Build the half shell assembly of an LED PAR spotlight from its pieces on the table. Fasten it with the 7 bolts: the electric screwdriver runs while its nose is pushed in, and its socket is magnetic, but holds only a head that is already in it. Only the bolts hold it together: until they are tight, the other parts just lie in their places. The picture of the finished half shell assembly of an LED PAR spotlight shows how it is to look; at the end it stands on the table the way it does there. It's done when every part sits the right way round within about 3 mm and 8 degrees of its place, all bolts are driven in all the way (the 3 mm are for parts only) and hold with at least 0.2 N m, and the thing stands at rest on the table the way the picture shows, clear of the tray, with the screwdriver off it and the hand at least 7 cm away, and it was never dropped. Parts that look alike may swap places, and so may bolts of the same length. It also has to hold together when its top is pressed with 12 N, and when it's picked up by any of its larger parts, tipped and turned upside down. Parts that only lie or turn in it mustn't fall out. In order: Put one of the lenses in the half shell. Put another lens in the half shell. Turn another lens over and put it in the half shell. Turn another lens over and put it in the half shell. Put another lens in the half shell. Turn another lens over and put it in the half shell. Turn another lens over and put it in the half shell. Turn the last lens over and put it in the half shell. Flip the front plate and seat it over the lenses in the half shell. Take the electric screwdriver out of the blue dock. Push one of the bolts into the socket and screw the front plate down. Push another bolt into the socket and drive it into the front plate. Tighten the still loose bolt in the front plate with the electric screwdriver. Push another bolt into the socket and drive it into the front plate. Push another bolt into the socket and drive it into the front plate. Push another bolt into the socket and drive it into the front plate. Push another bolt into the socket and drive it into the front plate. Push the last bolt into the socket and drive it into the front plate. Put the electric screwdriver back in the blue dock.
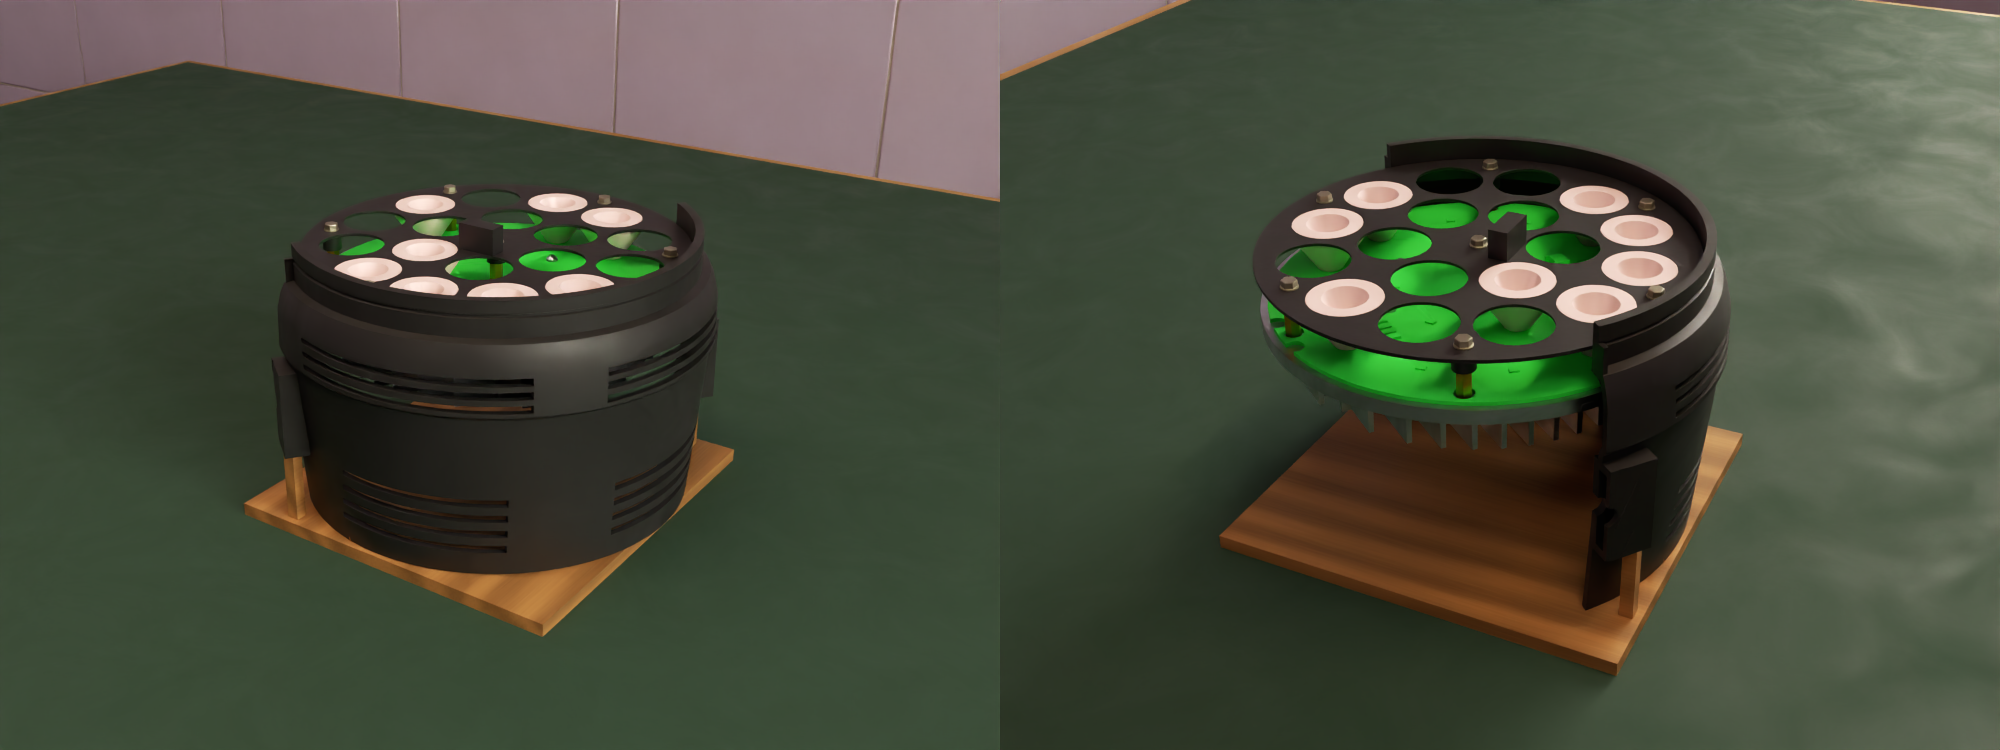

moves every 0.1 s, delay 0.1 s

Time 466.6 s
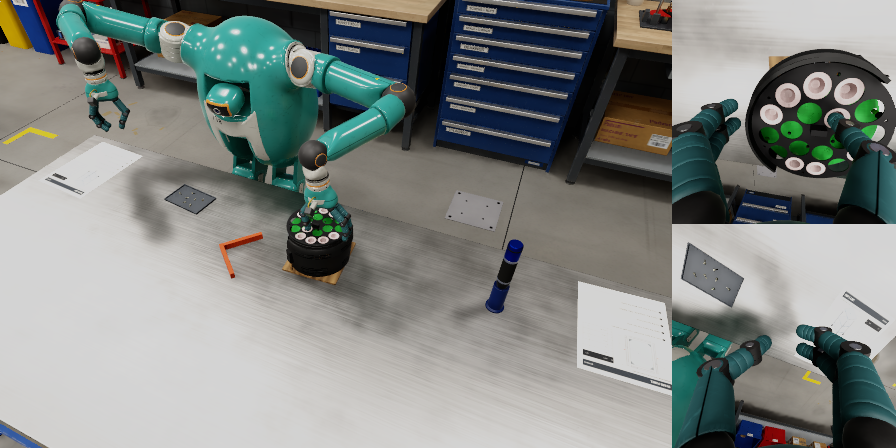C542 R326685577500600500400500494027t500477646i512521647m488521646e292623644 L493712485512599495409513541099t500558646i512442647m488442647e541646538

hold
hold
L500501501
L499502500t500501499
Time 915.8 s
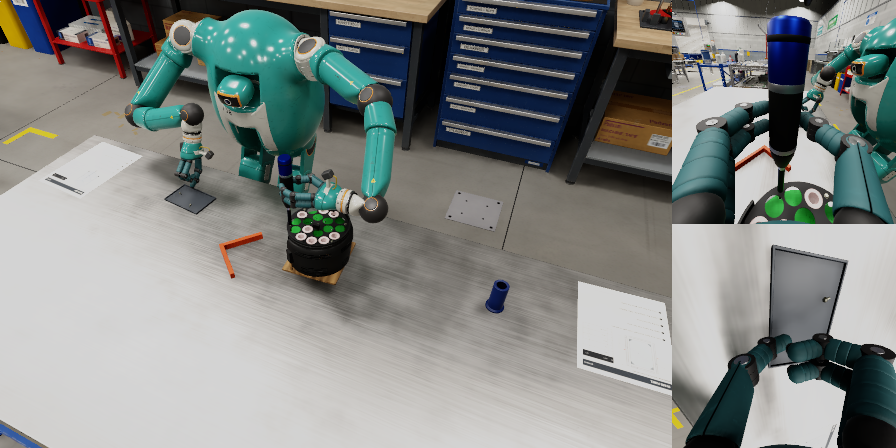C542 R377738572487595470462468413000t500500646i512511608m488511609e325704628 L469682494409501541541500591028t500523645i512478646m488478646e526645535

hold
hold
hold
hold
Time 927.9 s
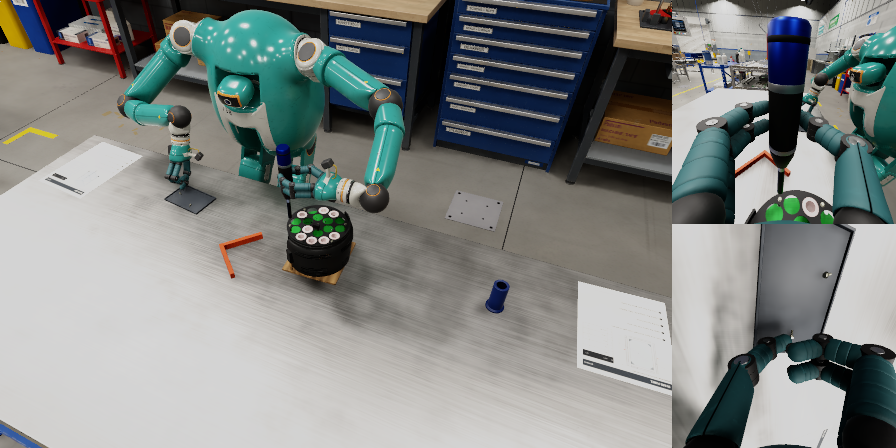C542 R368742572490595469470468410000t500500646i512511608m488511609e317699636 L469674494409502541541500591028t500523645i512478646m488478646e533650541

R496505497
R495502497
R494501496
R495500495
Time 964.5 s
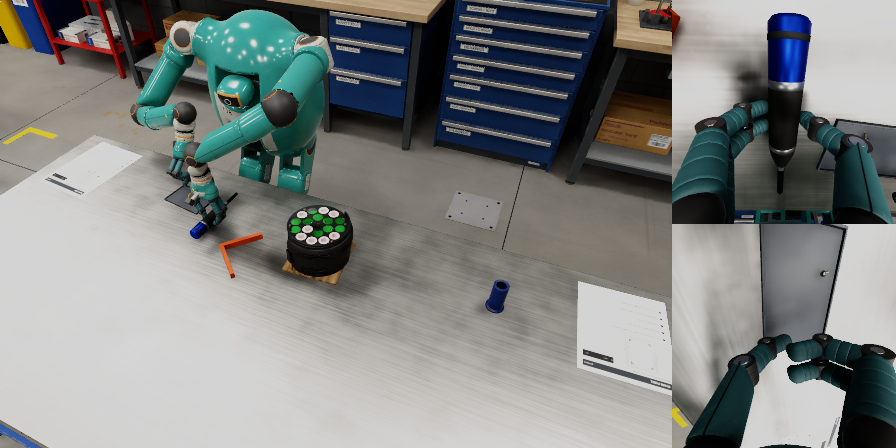C542 R371738574486595471459468415000t500500646i512511608m488511609e326708637 L400742533500600501410499544032t500525646i512476647m488476647e464644526

Lt500474489i500520493m500520493
Lt500476490
Lt500476490i500521493m500521493
hold
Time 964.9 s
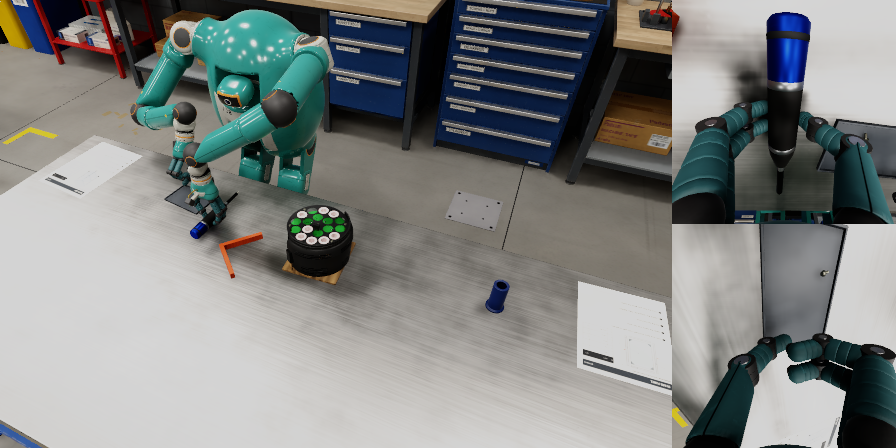C542 R371738574486595471459468415000t500500646i512511608m488511609e326708637 L400742533500600501410499544028t500523645i512477646m488477646e464644526

hold
hold
hold
hold
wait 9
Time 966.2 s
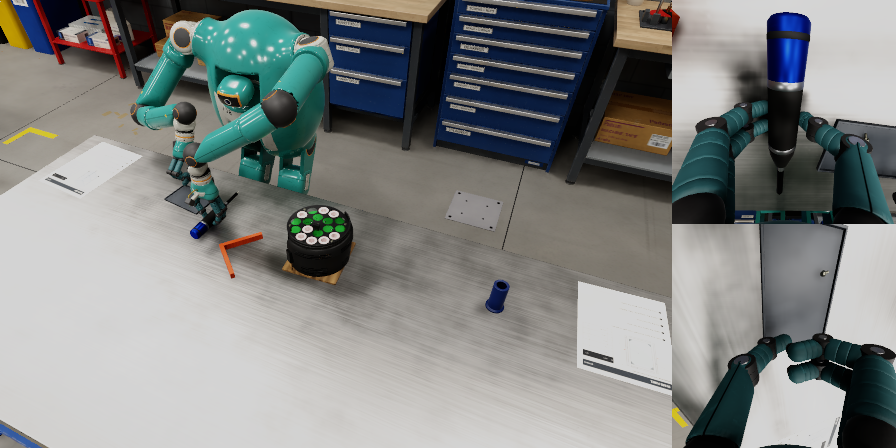C542 R371738574486595471459468415000t500500646i512511608m488511609e326708637 L400742533500600501410500544028t500523645i512477646m488477646e464644526

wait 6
L500498500
L500494500
L501487499500498500500
L504478499500493502500
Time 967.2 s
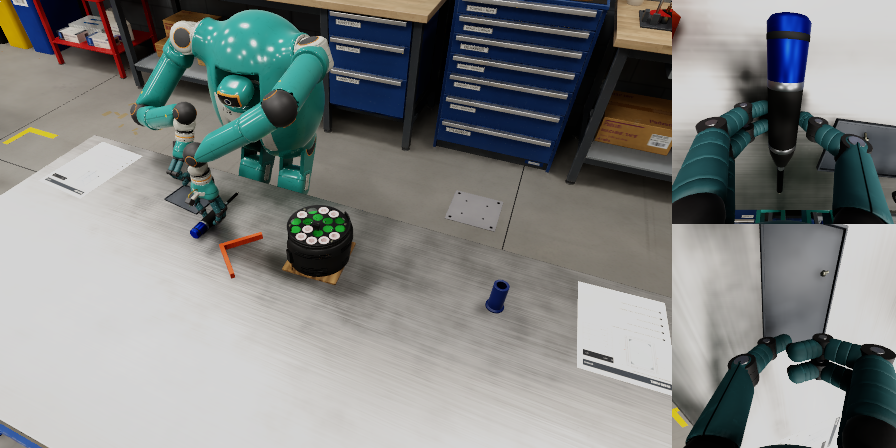C542 R371738574486595471459468415000t500500646i512511608m488511609e326708637 L400741533500600501410499544028t500523645i512477647m488477647e464643526

L508472499502487504500
L513469497504479505500
L516468496507472507500
L519469496509467508500m500521492
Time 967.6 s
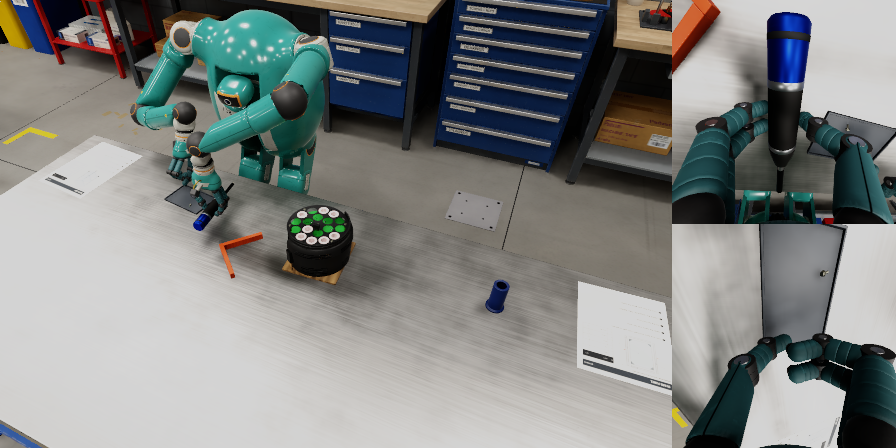C542 R371738574486595471459468415000t500500646i512511608m488511609e326708638 L404729532493600503402492521028t500523645i512477647m488477647e477635524

L522470495510465507500e546484501
L522469495512464507500
L521469495513464507500i500521492
L522470495514465506500
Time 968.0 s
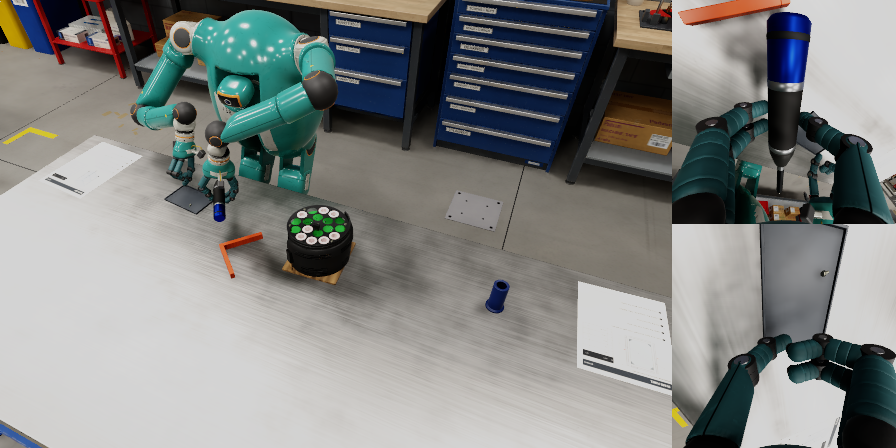C542 R371738574486595471459468415000t500500646i512511608m488511609e325708637 L413716530477597511407482467028t500523645i512477647m488477647e498629526

L522470495516465505500e543488513
L522470495518466505500
L521470495519467504500
L521471494520468503500
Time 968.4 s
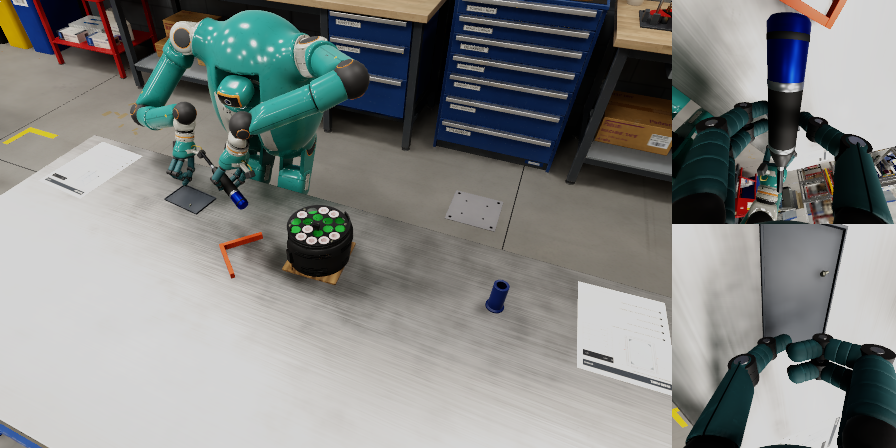C542 R371738574486595471459468415000t500500646i512511608m488511609e325708637 L422703528462591518438489422028t500523645i512477647m488477647e516625532

L521470495521469503500
L522471495523470502500
L522471495524470502500
L521471495525471501500
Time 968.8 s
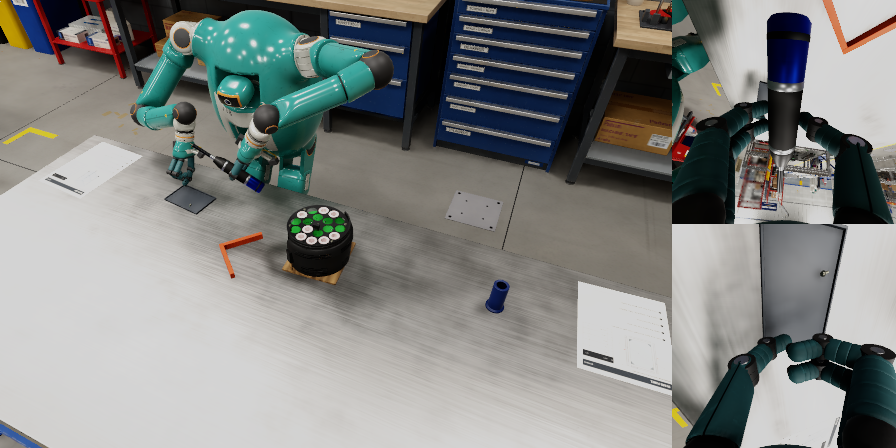C542 R371738574486595471459468415000t500500646i512511608m488511609e325708637 L431690526448581525481517403028t500523645i512477647m488477647e530623541

L521470495526472501500
L521471494527474500500
L521472494528475500500
L521471495530476500500
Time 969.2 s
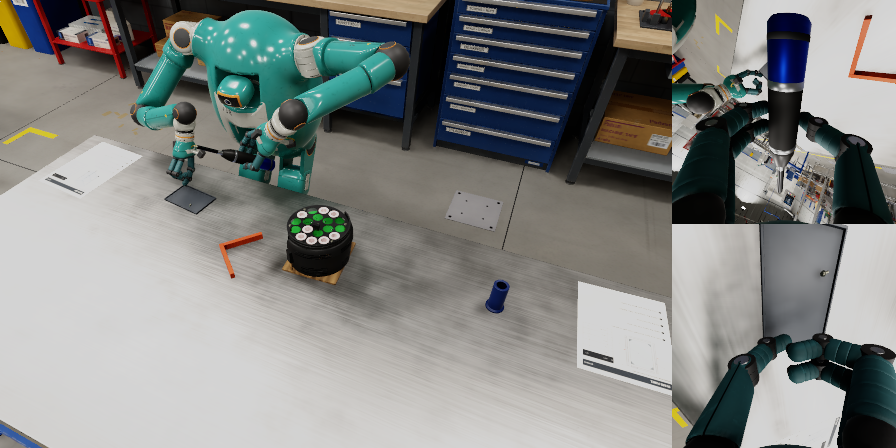C542 R371738574486595471459468415000t500500646i512511608m488511609e325708637 L440678524435570531519553417028t500523645i512478646m488478646e539622549

L522473496531477499500
L524478495532478498500
L527485495532479498500
L530493493533481498500
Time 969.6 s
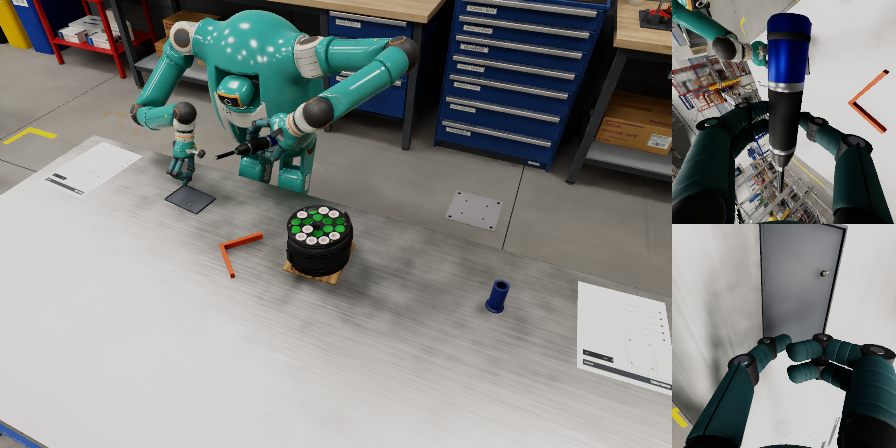C542 R371738574486595471459468415000t500500646i512511608m488511609e325708637 L450667522425555535542582461028t500523645i512478646m488478646e545622556

L533499492534483497500
L535504492534484497500
L535506492534485497500
L535507493535487496500
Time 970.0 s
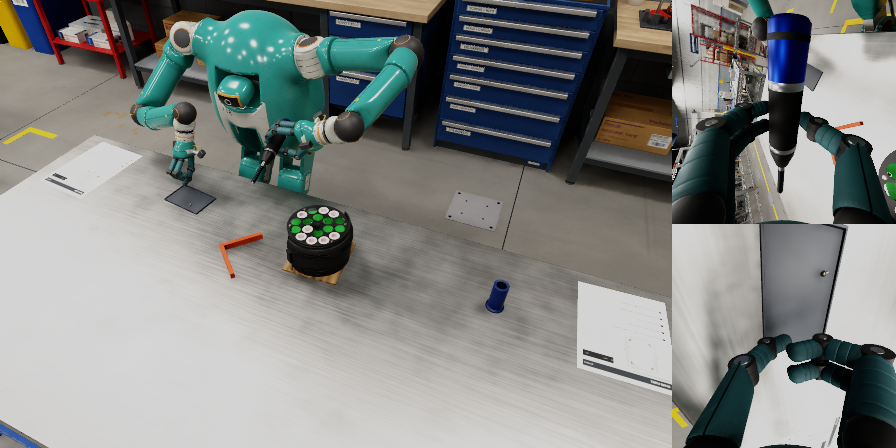C542 R371738574486595471459468415000t500500646i512511608m488511609e326708637 L464667519416539538548586517028t500523645i512478646m488478646e548623560

L535507493536488496500
L534507492537490496500e497504494
L534507492537492496500
L534506492537493496500
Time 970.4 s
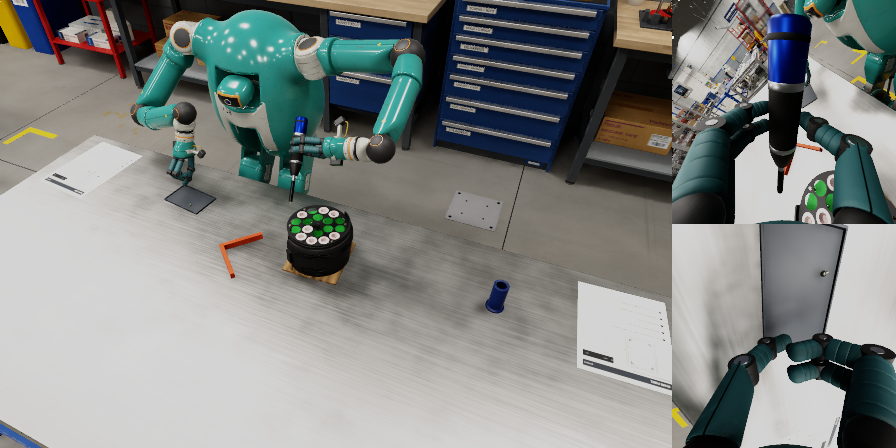C542 R371738574486594471459467415000t500500646i512511608m488511609e326707638 L479669516411522540545560566028t500523645i512478646m488478646e547625558

L534509493537494495500t500476490
L531507493534496496500e491512486
Re499503497 L525509494529498497500
L517510496520499498500e491512487
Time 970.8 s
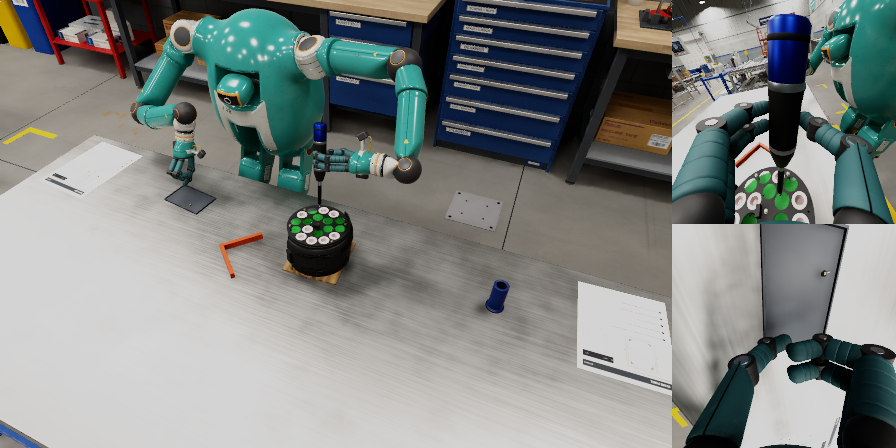C542 R371737574486594470459467415000t500500646i512511608m488511609e326706638 L493672513409506540541515590028t500523645i512478646m488478646e544631552

Re500508497 L510515499513500498500
L505500499
L501509501502501499500
hold
